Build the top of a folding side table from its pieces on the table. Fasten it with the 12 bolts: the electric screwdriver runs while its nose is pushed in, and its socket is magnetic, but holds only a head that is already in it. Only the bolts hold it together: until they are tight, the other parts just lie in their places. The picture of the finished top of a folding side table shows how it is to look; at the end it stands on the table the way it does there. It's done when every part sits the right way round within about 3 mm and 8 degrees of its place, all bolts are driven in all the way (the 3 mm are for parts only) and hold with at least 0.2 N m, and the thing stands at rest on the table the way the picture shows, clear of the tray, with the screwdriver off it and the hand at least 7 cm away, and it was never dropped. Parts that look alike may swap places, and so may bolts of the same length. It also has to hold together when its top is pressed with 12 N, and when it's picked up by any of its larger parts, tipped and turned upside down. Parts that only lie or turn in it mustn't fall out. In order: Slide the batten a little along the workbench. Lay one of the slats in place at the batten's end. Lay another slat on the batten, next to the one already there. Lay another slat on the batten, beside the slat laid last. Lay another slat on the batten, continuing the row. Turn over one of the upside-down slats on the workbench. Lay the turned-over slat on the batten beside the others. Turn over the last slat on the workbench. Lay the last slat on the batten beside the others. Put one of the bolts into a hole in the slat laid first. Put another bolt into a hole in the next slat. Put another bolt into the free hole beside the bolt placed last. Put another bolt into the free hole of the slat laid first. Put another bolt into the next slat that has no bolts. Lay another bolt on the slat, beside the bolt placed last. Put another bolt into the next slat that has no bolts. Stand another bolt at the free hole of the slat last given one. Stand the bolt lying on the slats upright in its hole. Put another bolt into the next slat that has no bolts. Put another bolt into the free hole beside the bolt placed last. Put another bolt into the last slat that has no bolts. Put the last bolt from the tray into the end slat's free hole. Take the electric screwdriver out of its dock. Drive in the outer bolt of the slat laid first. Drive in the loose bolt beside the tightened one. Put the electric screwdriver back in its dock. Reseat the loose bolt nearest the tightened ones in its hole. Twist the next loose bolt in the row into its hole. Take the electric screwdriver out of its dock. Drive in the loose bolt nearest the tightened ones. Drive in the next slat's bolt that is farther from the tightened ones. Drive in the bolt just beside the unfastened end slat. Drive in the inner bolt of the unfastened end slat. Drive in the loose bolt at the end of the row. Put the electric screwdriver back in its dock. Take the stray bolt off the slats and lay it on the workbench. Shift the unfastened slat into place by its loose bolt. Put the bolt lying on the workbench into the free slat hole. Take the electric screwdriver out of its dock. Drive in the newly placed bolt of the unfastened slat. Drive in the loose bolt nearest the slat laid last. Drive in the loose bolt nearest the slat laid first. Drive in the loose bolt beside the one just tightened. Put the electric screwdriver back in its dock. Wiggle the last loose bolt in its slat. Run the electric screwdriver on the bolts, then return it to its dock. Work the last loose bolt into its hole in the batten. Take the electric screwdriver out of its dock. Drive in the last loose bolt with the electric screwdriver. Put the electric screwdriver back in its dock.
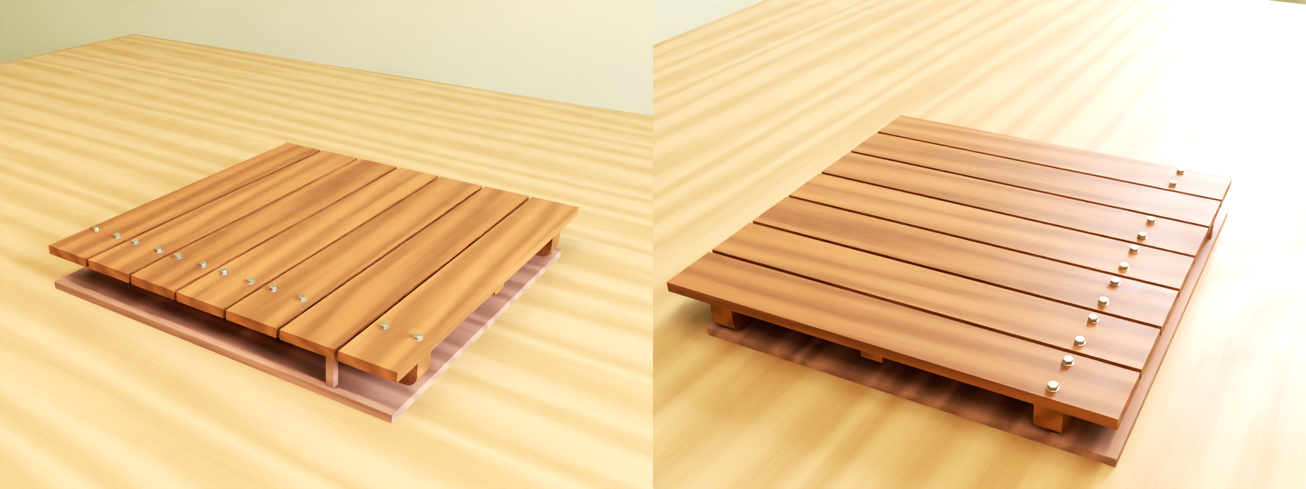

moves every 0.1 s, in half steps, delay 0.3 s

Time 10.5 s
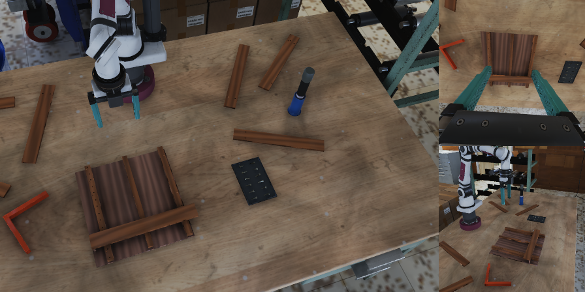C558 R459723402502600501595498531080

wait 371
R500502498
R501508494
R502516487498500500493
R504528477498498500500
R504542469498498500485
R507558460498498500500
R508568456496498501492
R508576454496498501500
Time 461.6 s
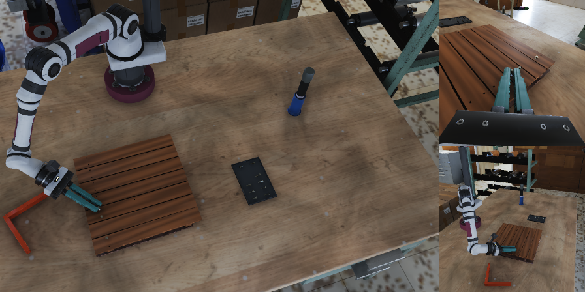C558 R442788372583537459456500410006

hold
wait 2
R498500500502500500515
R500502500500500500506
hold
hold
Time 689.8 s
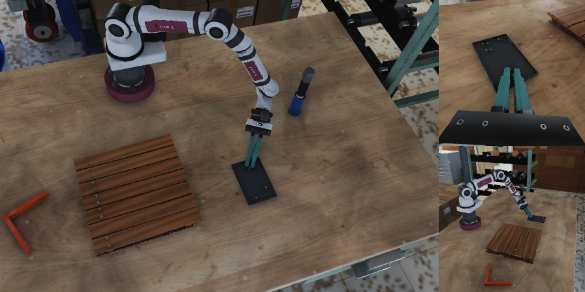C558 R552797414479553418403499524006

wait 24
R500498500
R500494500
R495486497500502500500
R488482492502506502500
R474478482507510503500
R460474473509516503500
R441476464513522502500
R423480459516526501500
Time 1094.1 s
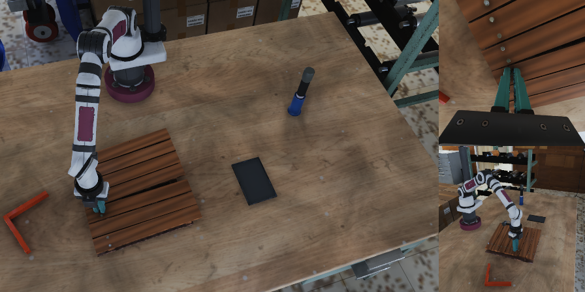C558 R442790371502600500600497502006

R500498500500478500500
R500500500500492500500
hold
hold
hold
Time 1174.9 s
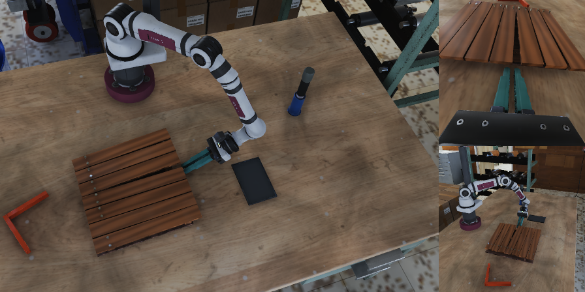C558 R499796411417547469464499593007

R488496510
R490494502
R492496499
R496496501
R500496500
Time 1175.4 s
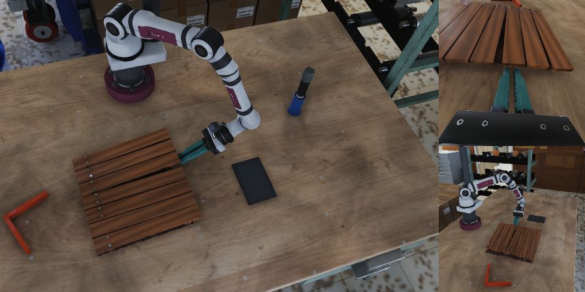C558 R495795417417547469465499594007

R500496500
R500496500
R500496500
hold
hold
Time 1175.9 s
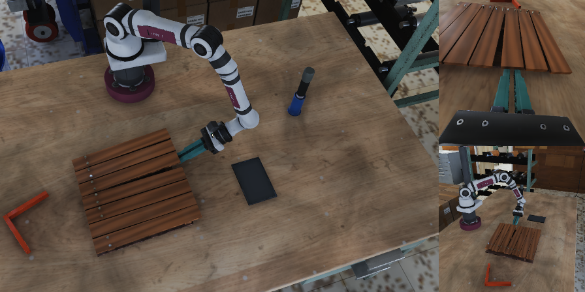C558 R494794417417547470465499594007

hold
hold
hold
hold
hold
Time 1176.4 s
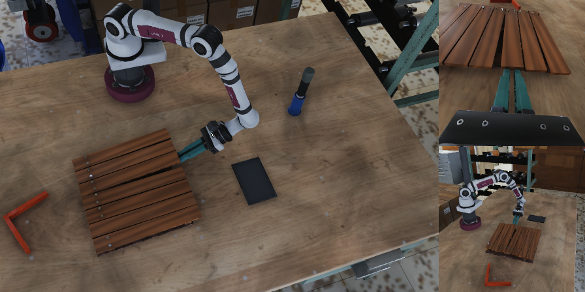C558 R494794417417547470465499594007

hold
hold
hold
hold
hold
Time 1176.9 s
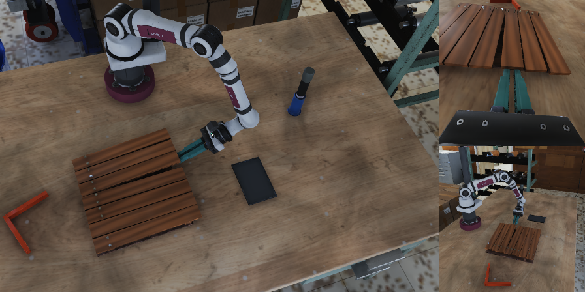C558 R494794417417547470465499594007

hold
hold
hold
hold
hold
R500500498
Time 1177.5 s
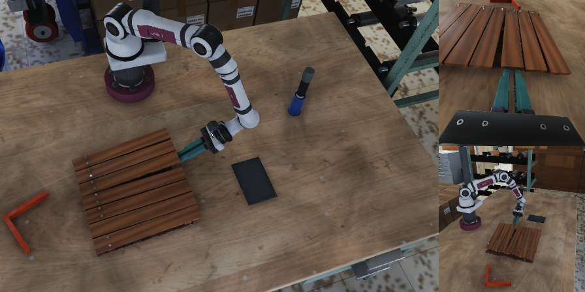C558 R494794417417547470465499594007

R501500496
R501500496
R503500493
R503500491
R503500491
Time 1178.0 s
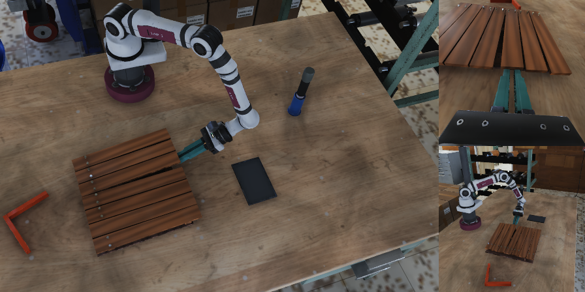C558 R494794417417547470465499594007

R503500493
R503500493
hold
R501502496
hold
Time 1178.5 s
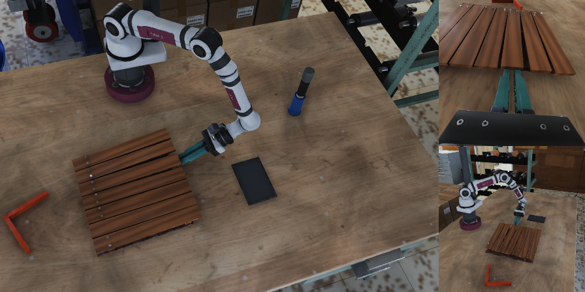C558 R495794415417547470465499594007

hold
hold
hold
hold
hold
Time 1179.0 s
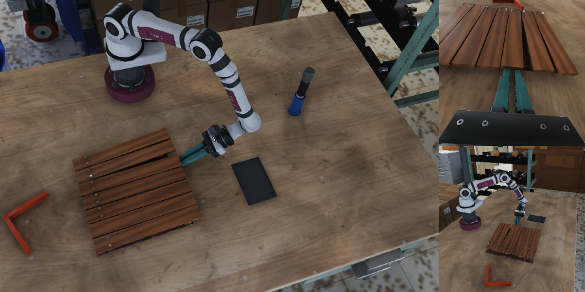C558 R496794414417547470465499594007

hold
hold
hold
hold
hold
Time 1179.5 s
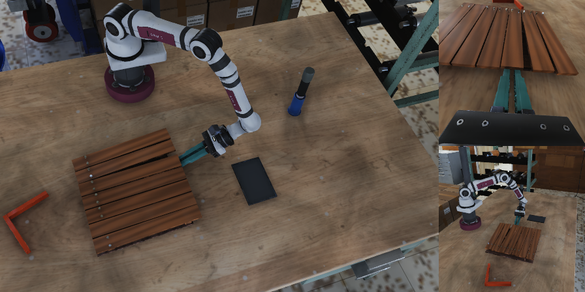C558 R496794414417547470465499594007

hold
hold
hold
hold
hold
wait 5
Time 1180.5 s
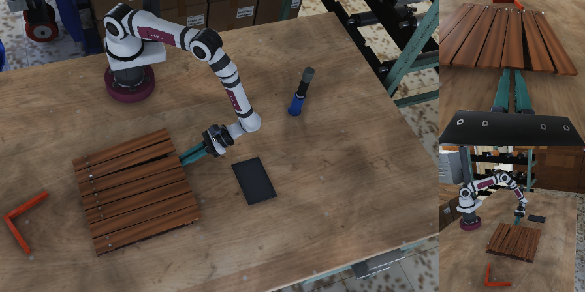C558 R496794414417547470465499594007

hold
hold
hold
hold
hold
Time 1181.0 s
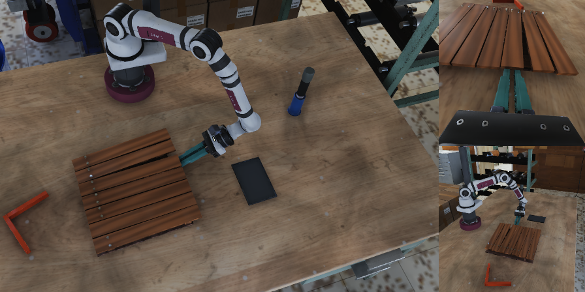C558 R496794414417547470465499594007

hold
hold
hold
hold
hold
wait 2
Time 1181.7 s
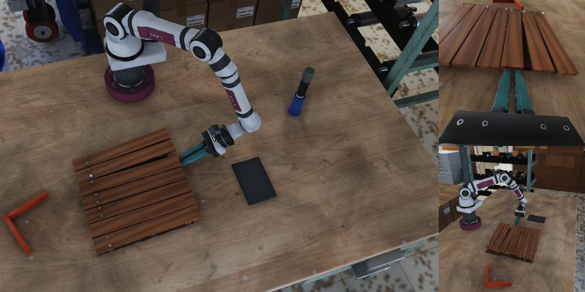C558 R496794414417547470465499594007

hold
hold
hold
hold
hold
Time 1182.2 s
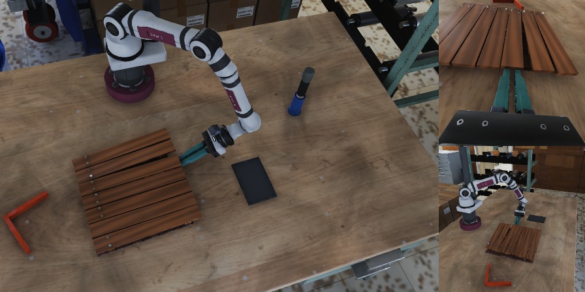C558 R496794414417547470465499594007

hold
R500502500
R500504500
R500504500
hold
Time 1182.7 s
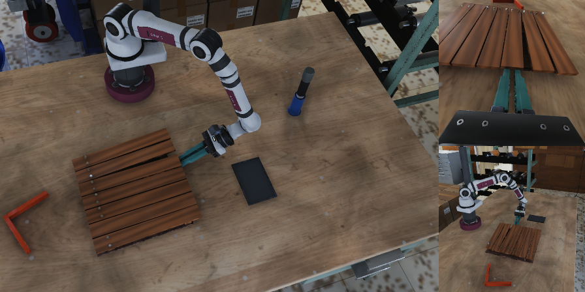C558 R496794414417547470465499594007

R500502500
R500504500
R500504500
R500504500
hold
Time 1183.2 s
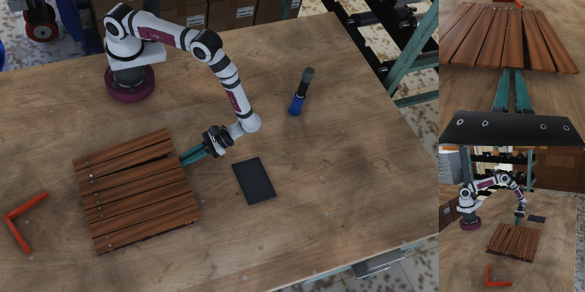C558 R495795414417547470465499594007

hold
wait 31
R503500504
R504500509
R504500520
R499500529
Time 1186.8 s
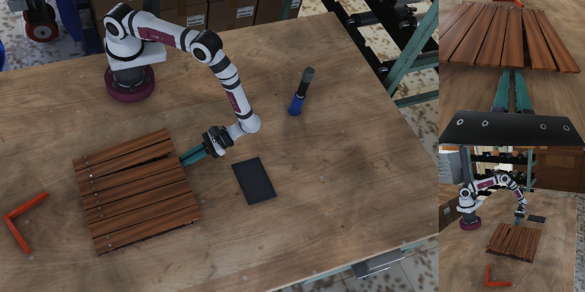C558 R496796414417547470465499594007

R494500534
R488500537
R486500537
R486500535
R485498527
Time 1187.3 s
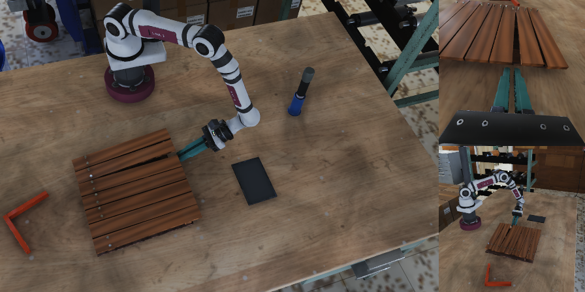C558 R495796422417547469465499594007

R487496517
R489496506
R490496500
R494496499
R498496500
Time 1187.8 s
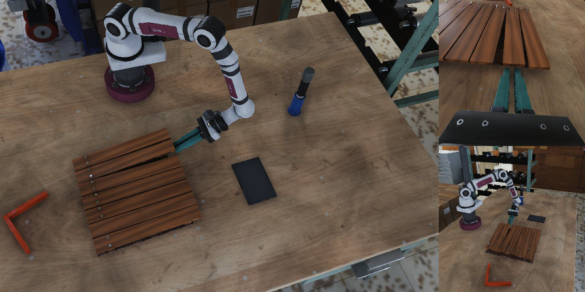C558 R491795428417547469465499594007

R500496500
R500496500
R500496500
hold
hold
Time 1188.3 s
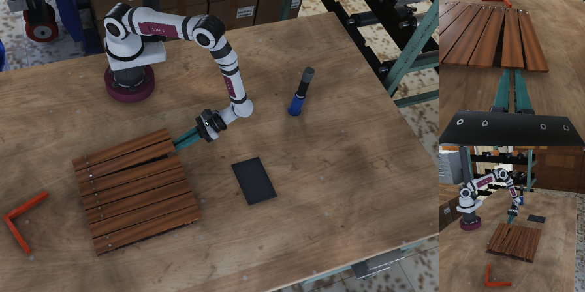C558 R490794428417547469465499594007

hold
hold
hold
hold
hold
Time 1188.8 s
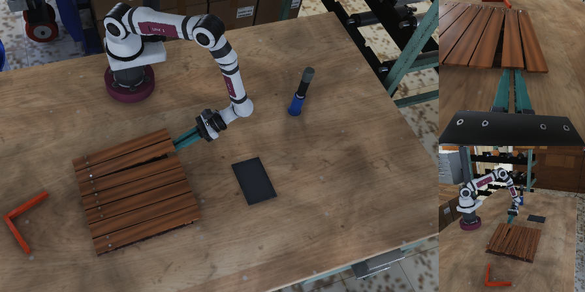C558 R490794428417547470465499594007

hold
hold
hold
hold
hold
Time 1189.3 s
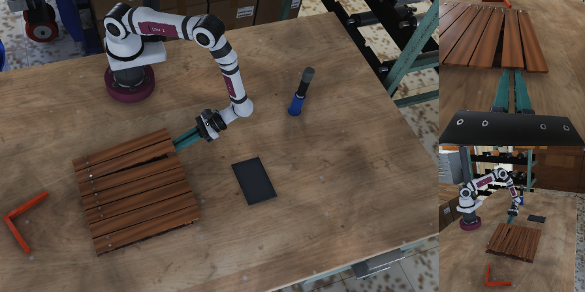C558 R490794428417547470465499594007

hold
hold
hold
hold
hold
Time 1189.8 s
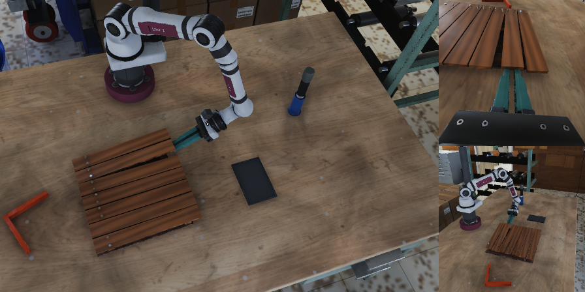C558 R490794428417547470465499594007

R502500498
R501500496
R503500493
R503500493
R501500494
